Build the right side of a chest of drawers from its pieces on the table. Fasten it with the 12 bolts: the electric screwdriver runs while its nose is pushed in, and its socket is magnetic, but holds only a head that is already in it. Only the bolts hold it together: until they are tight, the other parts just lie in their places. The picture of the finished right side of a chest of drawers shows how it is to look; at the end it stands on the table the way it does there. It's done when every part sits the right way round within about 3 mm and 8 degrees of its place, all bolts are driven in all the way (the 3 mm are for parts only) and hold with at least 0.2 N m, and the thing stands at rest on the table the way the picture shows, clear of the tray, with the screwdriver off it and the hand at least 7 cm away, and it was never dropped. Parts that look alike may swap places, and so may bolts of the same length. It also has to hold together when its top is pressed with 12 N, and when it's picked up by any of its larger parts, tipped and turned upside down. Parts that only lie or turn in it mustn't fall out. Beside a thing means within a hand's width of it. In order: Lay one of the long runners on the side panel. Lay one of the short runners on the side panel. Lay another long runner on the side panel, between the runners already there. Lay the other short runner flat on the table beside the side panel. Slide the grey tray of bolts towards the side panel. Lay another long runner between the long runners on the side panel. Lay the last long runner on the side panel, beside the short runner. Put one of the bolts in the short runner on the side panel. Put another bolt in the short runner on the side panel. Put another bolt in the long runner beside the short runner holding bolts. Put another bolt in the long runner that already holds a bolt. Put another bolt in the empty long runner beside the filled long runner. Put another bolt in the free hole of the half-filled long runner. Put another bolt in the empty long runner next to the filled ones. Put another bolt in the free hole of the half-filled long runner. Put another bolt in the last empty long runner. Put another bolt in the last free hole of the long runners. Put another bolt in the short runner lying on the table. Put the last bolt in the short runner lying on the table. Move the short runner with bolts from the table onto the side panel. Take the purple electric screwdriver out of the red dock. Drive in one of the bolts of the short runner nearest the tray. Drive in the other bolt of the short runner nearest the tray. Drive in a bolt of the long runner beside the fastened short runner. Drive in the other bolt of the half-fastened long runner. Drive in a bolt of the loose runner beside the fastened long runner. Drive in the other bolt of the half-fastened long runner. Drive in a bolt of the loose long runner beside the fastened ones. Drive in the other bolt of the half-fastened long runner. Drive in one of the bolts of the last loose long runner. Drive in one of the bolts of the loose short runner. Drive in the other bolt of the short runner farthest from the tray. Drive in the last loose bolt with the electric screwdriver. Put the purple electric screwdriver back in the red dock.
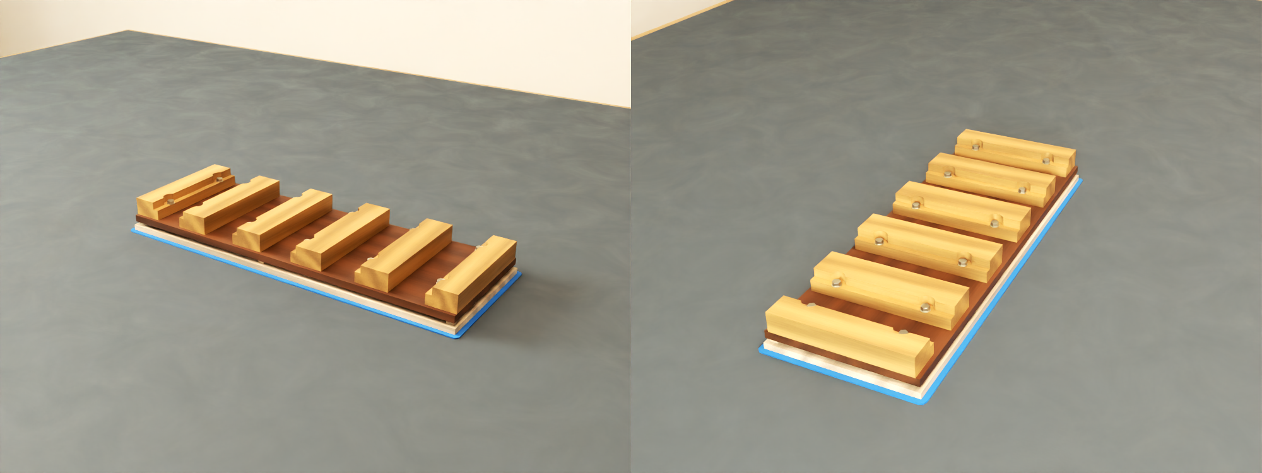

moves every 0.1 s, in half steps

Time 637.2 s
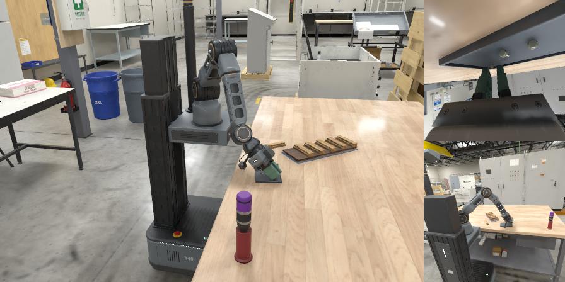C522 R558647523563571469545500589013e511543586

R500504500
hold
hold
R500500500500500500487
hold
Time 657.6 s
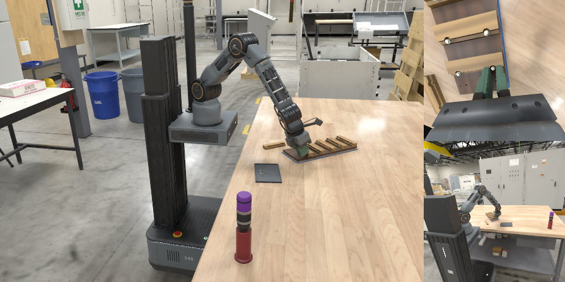C522 R593646567537591515538500408011e533540602

R500490500
R500484500
R501482498
R499482498500498500500
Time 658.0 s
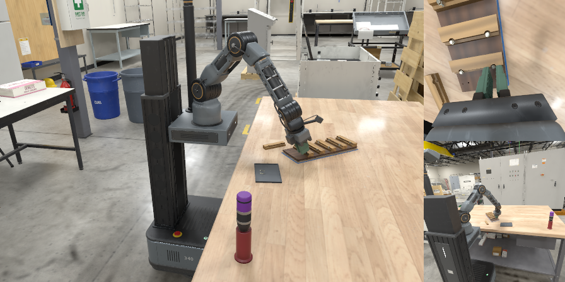C522 R593643567537591515538500408011e532538603

R497486497498494499505
R490488493492488500500
R483490488484480497500
R474492484476468497500
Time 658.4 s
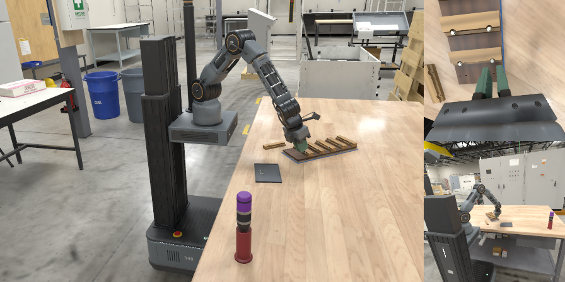C522 R590640565537592512548492413016e530536604

R469496480470458497500
R464502474468452496497
R464502468466450496500
R466504469464448495500
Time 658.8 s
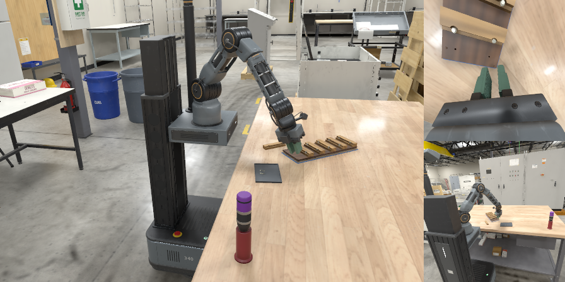C522 R583640560537593503574472438016e526534604

R466502473464448495507
R465502472464450495500
R465502472463452497500
R466504475465452498500
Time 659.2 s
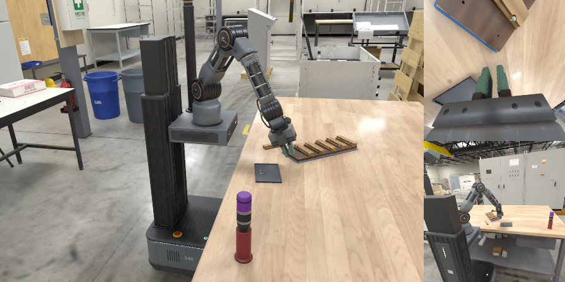C522 R576641554541591492588459477013e522532604

R468502475468454496500
R468502475470456497500
R470502476470458497500
R471502479470458497500
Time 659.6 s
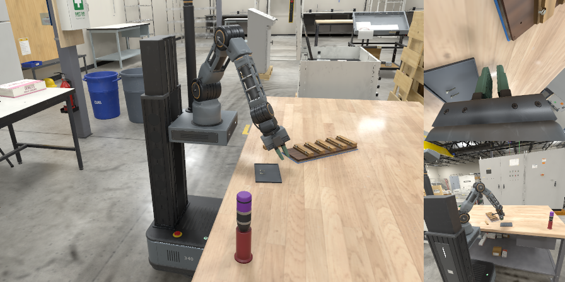C522 R569641549546587486588455515013e518532602

R471500479470458495500
R471500479470456497500
R469502478468456496500
R467502477468454496500
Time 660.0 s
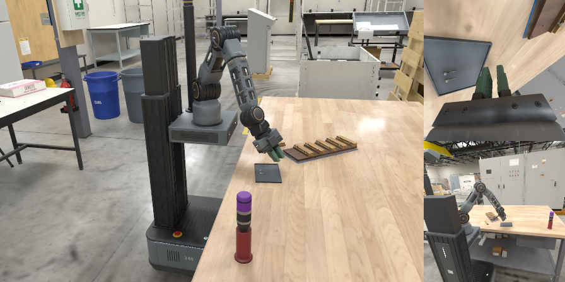C522 R564641545553583483579459546013e514532599

R465502477466450496500
R466502475464448495500
R466504475464448495500
R466504475463448497500
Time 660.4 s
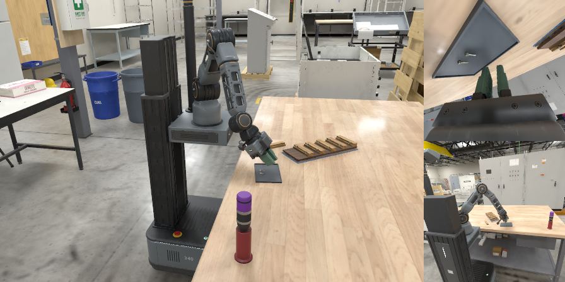C522 R555642540563576484551475582013e509534595

R466502475463450497500
R469502478466454496500
R472502483472460496500
R478502489480470498500
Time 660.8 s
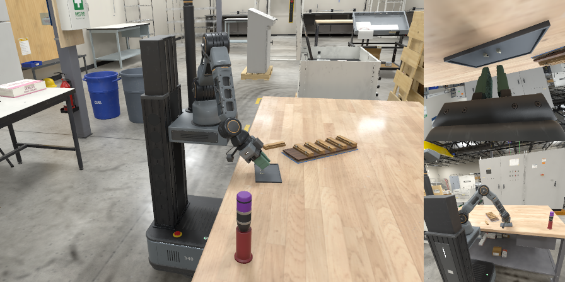C522 R550642536569572487525494597013e505537590

R486498491486480498500
hold
R498500499498498499500
hold
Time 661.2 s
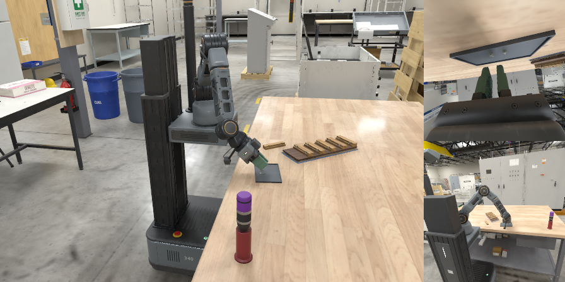C522 R548642535570570489516500599013e503538589

hold
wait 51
R500502500
R500506500
R500510500
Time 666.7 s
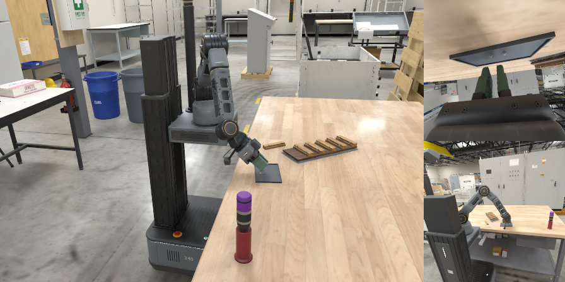C522 R548643535570570489516500599013e503538588

R502514501
R501516502
R499518502
R498518499
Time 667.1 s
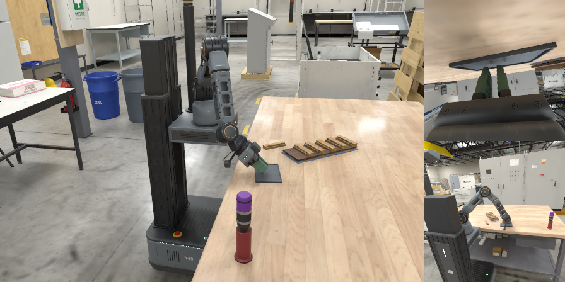C522 R548646535570570489516500599013e504540587

R499514498
R501508498
R500504500
R500502500
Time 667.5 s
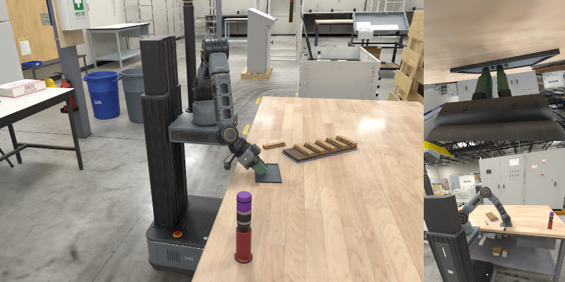C522 R548648535570570489516500599013e504542585

R498502499500498500500
R498502499500498500487
hold
R500502500
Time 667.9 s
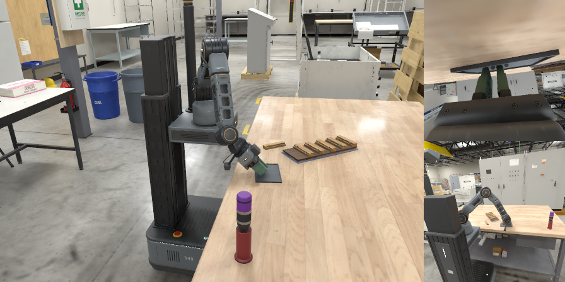C522 R548648535571570489515500599013e504542585

hold
hold
hold
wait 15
R501500502
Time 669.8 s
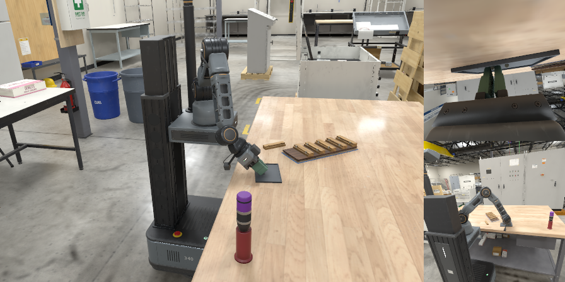C522 R548648535570570489515500599006e504542585

R501492502
R501484502
R501482502499502502500
R505484506503504505500
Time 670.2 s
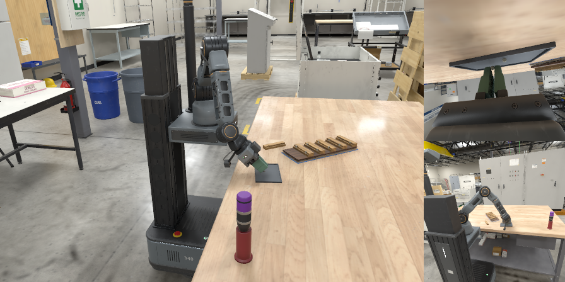C522 R548645535570571489516500599006e504540587

R511486520507510511500
R518488537514514517500
R526490552520522525500
R529492561524526530500
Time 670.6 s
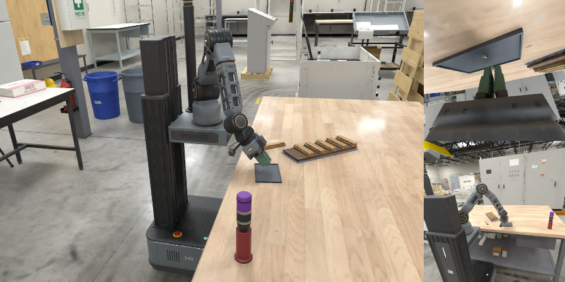C522 R552643544558581489529492595006e507534594

R530494566524528530500
R531498564523526528500
R529500561521524527500
R527500556520522525500
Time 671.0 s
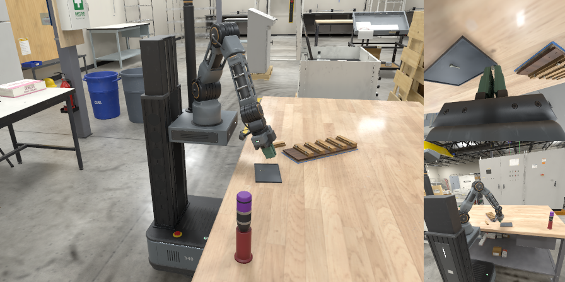C522 R558643557538592494548485587006e514529603

R525500556518524524500
R526500558520524525500
R529500563523526528500
R531502568526528531500
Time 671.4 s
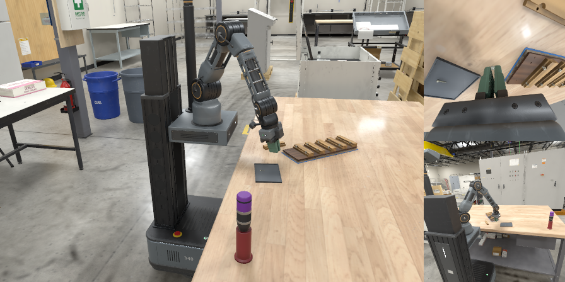C522 R563643568523597502563484576006e519528609

R535502578527532535500
R538500587530536539500
R543498593532538539500
R543500593532538539500
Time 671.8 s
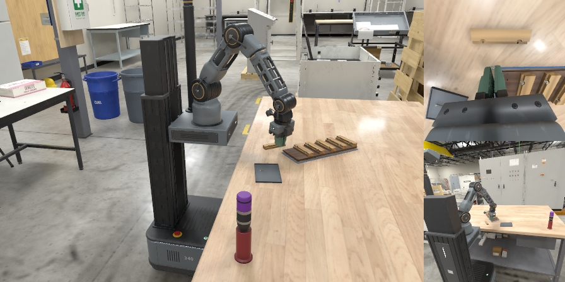C522 R573642587496597522585491553006e529531612

R536502580527532534500
R529506561521524525500
R518508537514516515500
R509510519508508507500
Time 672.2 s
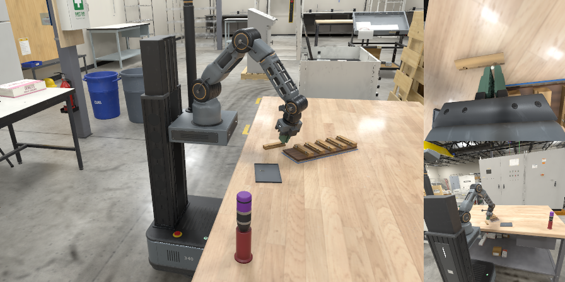C522 R578644598485592535592500539006e537536613

R502506507
hold
hold
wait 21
R500504500
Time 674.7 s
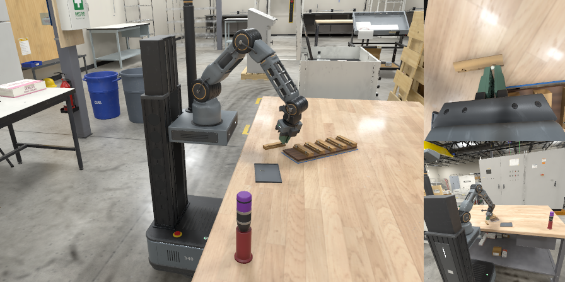C522 R578644599485592537592500538006e538537613

R500510500
R501514498
R501516498
R501512498
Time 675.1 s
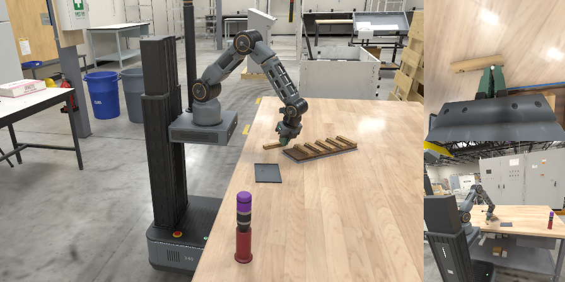C522 R578647599485592537592500538006e539538612

R500510500
R498506499
R498504499
R501502498
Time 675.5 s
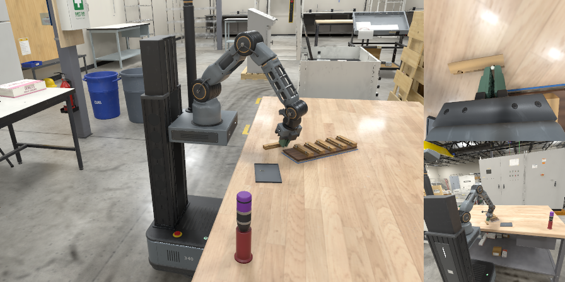C522 R578648599485592537592500538006e539539612

R502500499
hold
R501498502
hold
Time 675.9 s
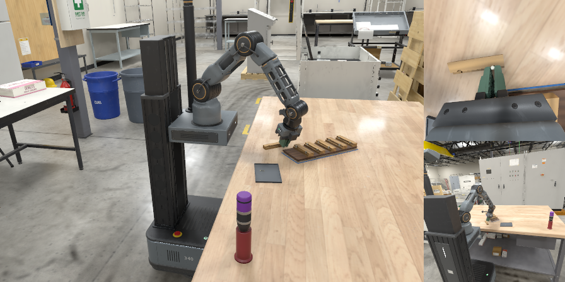C522 R578648598485592537592500538006e539539612

R499500502
hold
R498502499
hold
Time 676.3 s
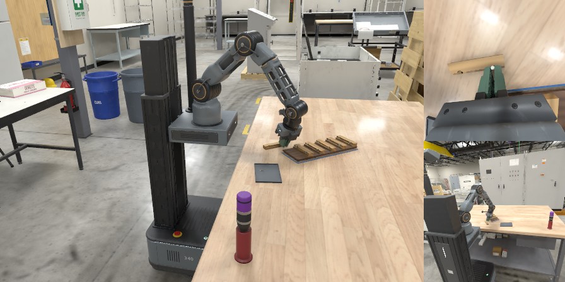C522 R578649599485592537592500538006e539539612

R501504498
hold
hold
hold
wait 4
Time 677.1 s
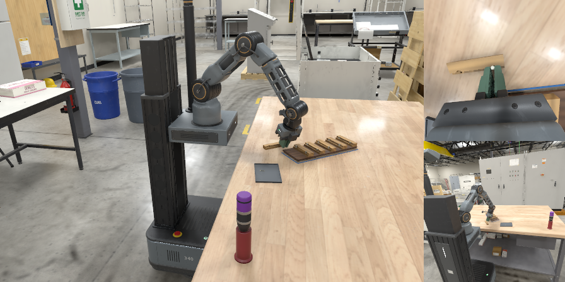C522 R578649599485592537592500538006e540539611

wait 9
R500500500500500500514
R500500500500500500505
hold
hold
hold
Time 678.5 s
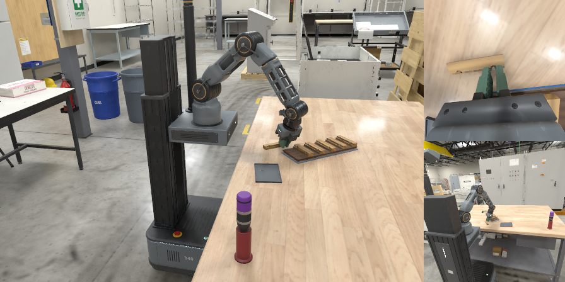C522 R578649599485592537592500538011e540539611

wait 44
R500498500
R500492500
R500486500
R500482500
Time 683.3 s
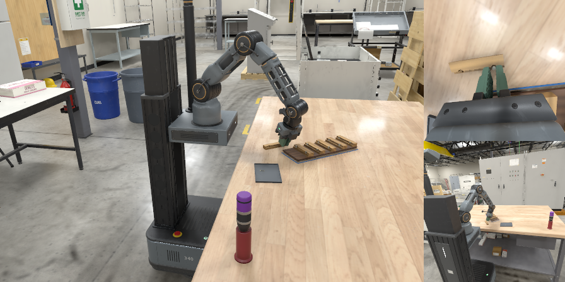C522 R578648599485592537592500538011e539538612

R499484498
R497486497499498498505
R490488484494492492500
R483488468490486486500
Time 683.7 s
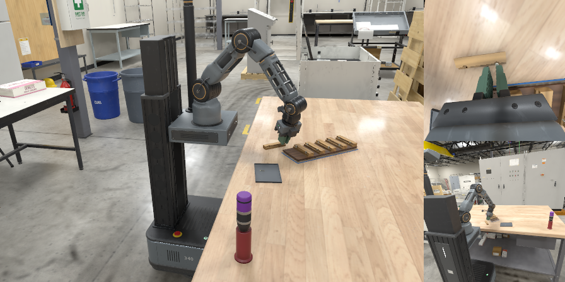C522 R577644596487593534591497542011e537536613

R474492448482478476500
R468496434476470468504
R462498426472466462497
R460500421472464462500
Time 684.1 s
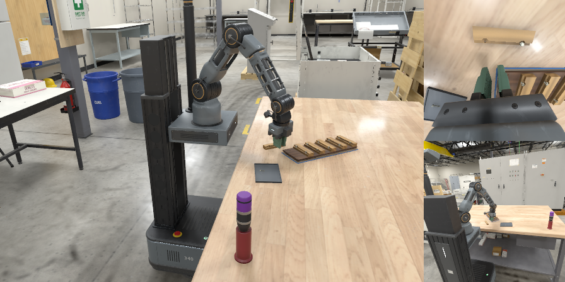C522 R570643583505599516578486561013e528531612

R460500425472466462500
R465502431473468465500
R469500438476472470500
R471500443479474475500
